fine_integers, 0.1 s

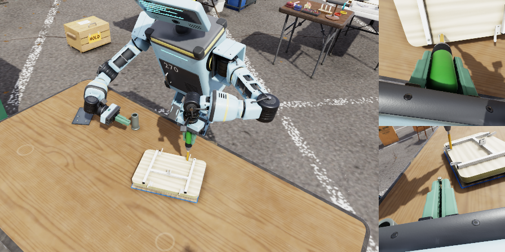R 463 -45 132, -27 94 -22, 96 27 0, 3. L 409 292 180, -1 0 -100, 2 -100 0, 33. Base. Camera 1232 803 1094, -64 -40 -65, -58 81 7
46322,-4519,13209,-11418,-15100,-9092,266,40925,29225,18007,-31375,-273,137,3279,0,0,0

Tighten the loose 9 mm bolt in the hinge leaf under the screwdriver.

46339,-4509,13201,-11417,-15103,-9093,593,40811,29231,18347,-31357,-264,103,2274,-3,11,0
